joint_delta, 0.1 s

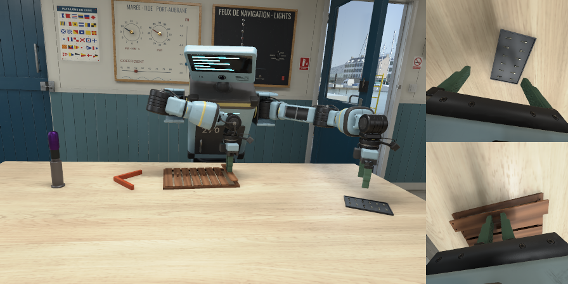R joints 134 12 -104 109 95 -76 2, 414 6 805, 0 0 -100, 100 6 0, 17. L joints 122 43 -81 47 84 -95 -114, 652 470 848, 0 1 -100, 89 -46 0, 110. Torso joints 301. Base. Camera 1539 -194 1194, -97 11 -23, 10 99 4

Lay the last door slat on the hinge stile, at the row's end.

R487498491498484508503483 L500500500499500500500500 B500500500
